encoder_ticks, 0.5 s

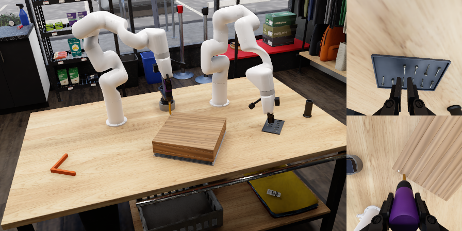R joints 38 -29 10 135 9 69 -43, 273 -48 287, 1 11 -99, 100 -4 0, 36. L joints -11 2 -10 152 -20 18 -129, 429 477 56, 12 16 -98, -81 59 0, 10. Camera 1753 -376 946, -85 20 -49, 26 96 -6
2484,1717,2165,3586,2155,2833,1559,36,1918,2068,1932,3773,1821,2248,581,10

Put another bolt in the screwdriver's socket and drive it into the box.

2485,1716,2167,3613,2157,2807,1558,0,1918,2068,1932,3773,1819,2249,582,10
